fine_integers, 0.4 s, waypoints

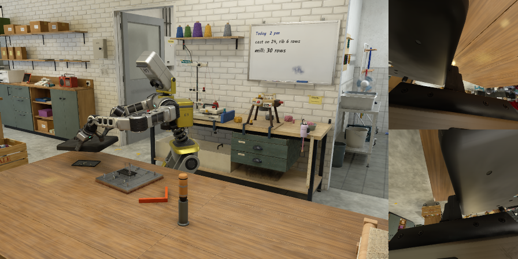R 448 -81 142, 53 -26 -81, 47 88 2, 0. L 585 172 144, 50 -30 -81, 48 88 -2, 0. Base. Camera 419 1973 666, -27 -93 -24, -96 28 0
44755,-8092,14246,6191,24472,-1695,0,58453,17151,14435,6241,24575,-2311,0,0,0,0

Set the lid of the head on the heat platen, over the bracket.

44991,-7579,14672,6083,24337,-1269,0,57931,15293,14639,6652,24447,-2786,38,-644,8,-510
